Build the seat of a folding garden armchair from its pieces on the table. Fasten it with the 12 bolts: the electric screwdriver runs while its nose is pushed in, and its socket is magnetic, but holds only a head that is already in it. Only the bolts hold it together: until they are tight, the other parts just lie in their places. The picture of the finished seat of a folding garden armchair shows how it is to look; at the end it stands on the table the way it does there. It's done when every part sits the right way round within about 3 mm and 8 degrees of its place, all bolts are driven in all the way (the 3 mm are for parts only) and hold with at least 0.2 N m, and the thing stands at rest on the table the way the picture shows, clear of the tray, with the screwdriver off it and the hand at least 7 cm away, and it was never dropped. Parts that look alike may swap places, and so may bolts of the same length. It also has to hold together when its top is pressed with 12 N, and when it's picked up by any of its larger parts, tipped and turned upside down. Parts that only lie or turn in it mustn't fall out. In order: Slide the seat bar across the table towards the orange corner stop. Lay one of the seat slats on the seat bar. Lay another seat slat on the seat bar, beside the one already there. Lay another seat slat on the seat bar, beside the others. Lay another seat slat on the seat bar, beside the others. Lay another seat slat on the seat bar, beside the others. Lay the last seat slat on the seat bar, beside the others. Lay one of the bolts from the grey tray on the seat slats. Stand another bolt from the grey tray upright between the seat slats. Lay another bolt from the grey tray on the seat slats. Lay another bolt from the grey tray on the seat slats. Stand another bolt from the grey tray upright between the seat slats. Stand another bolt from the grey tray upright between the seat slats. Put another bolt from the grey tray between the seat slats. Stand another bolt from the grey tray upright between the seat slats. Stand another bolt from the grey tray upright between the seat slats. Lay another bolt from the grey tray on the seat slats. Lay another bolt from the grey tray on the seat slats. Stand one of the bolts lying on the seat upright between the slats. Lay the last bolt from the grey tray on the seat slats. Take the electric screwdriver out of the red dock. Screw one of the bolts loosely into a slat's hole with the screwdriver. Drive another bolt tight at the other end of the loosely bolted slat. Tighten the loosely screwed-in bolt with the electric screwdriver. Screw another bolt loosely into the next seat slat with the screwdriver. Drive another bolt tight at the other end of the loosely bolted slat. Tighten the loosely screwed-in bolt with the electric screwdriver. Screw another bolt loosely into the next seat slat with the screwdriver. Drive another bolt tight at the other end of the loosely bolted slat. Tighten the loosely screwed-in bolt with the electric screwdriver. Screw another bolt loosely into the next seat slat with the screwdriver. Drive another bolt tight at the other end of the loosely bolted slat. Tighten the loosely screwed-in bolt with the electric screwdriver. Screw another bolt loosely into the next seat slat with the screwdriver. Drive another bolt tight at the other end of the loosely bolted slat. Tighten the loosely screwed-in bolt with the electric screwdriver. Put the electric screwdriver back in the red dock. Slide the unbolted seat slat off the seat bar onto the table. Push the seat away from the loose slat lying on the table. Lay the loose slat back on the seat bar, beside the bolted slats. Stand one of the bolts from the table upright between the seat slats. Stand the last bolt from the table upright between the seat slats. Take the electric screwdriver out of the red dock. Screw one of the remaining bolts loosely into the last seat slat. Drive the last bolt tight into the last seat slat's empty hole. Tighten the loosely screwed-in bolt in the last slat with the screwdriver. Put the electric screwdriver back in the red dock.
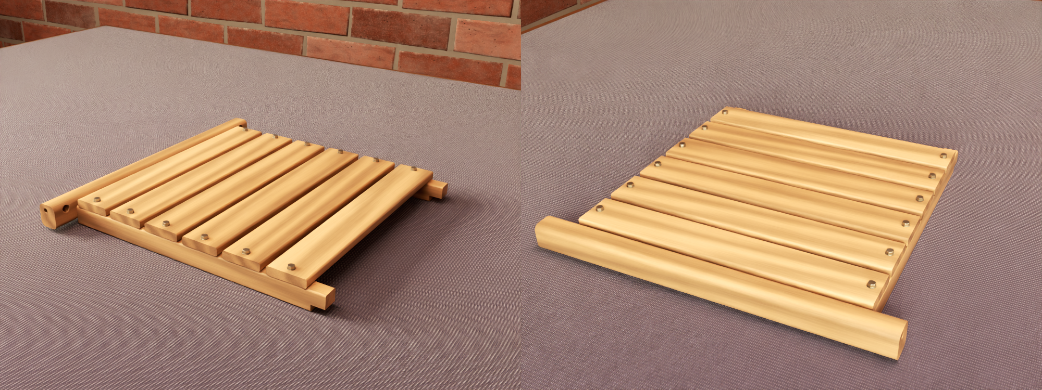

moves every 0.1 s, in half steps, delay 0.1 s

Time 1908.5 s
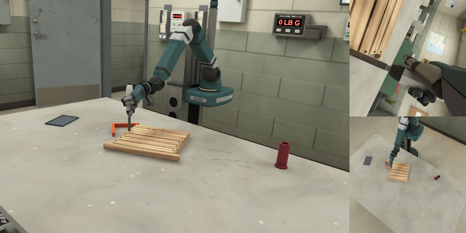C517 R449588569409535477520488403000t565596579i521532568m504534559e527505657

hold
hold
hold
hold
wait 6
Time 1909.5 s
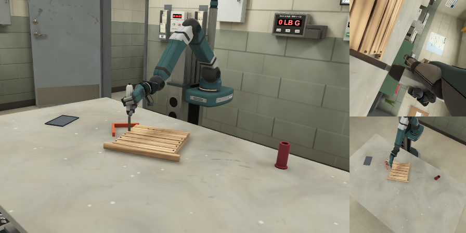C517 R449588569409535477520488403000t565596579i521532568m504534559e527505657

hold
hold
hold
hold
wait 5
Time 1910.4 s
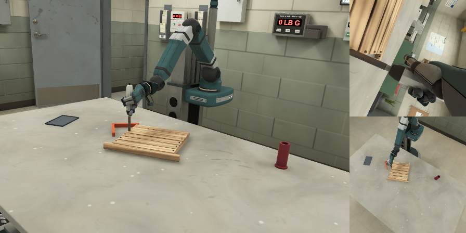C517 R449588569409535477520488403000t565596579i521532568m504534559e527505657

hold
hold
hold
hold
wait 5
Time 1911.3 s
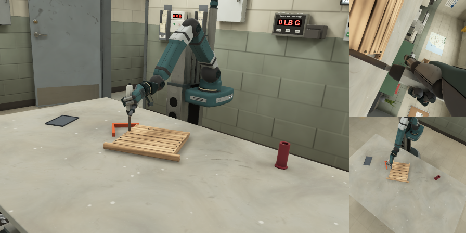C517 R449588569409535477520488403000t565596579i521532568m504534559e527505657

hold
hold
hold
hold
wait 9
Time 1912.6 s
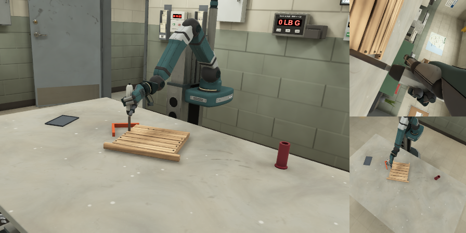C517 R449588569409535477520488403000t565596579i521532568m504534559e527505657

hold
hold
hold
hold
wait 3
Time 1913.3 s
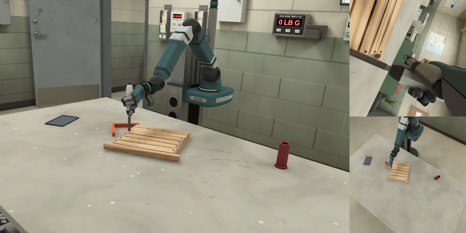C517 R449588569409535477520488403000t565596579i521532568m504534559e527505657

hold
hold
hold
hold
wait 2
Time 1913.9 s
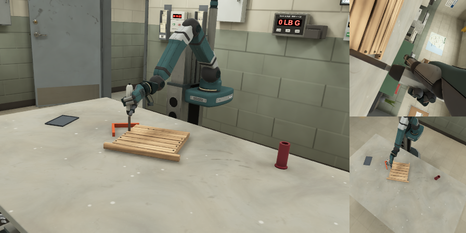C517 R449588569409535477520488403000t565596579i521532568m504534559e527505657

hold
hold
hold
hold
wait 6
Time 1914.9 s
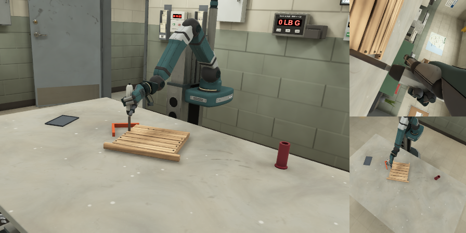C517 R449588569409535477520488403000t565596579i521532568m504534559e527505657

hold
hold
hold
hold
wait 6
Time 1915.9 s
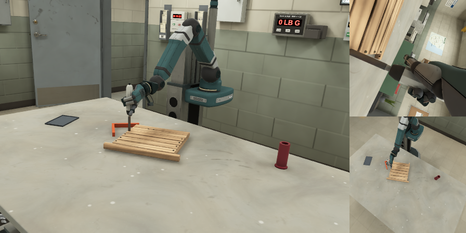C517 R449588569409535477520488403000t565596579i521532568m504534559e527505657

hold
hold
hold
hold
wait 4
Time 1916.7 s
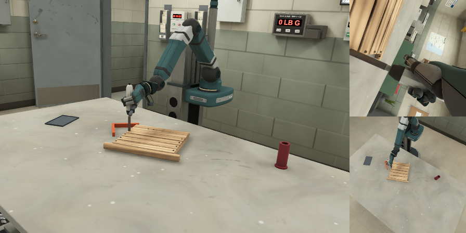C517 R449588569409535477520488403000t565596579i521532568m504534559e527505657

hold
R502510500502498502500
R506502492508496506500
R512496482516492512500
R520498474522488516500
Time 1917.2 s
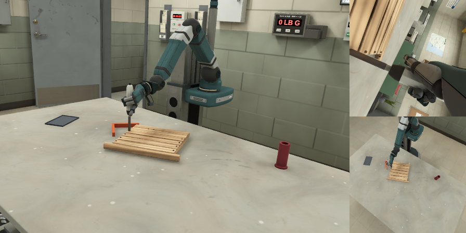C517 R449587568409534477521490403000t565596579i521532568m504534559e527505657

R524504468528484518500
R528506466530484518500
R530508464530482516500
R528512462532482516500
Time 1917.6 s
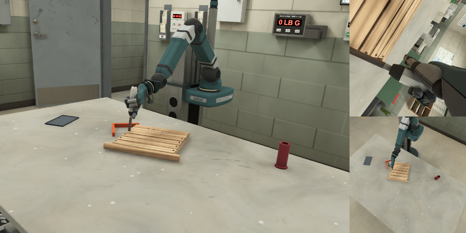C517 R454586561408527473531513406000t565596579i521532568m504533559e530505655

R524514462532482514500
R524518464534482512500
R522516468530482510500
R516504476522488506500
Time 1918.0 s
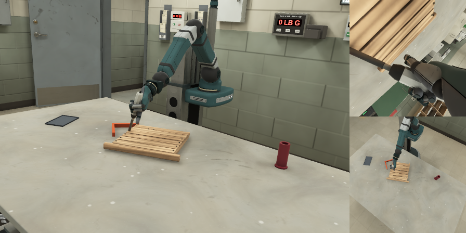C517 R458588554409524468539535415000t565596579i521532568m504533559e531507652

R510488490510494502500
R504472514492504496500
R504466534476512490500
R504468546468516488500
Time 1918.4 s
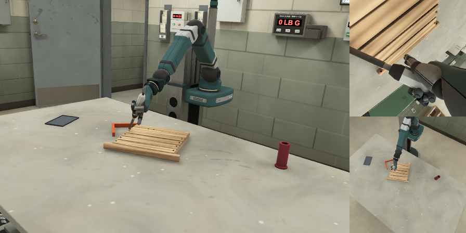C517 R460587553409525466542541419000t565596579i522532568m504534559e532506652

R508472550468516486500
R518478556470514482500
R528484562470514480500
R532486566470512480500
